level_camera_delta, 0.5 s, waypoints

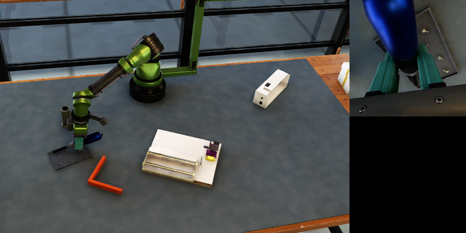R -287 1197 1118, -13 99 -3, 19 -1 -98, 29. Camera 1243, 5 68 73, 100 -7 0

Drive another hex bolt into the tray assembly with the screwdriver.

R491501495501500499471
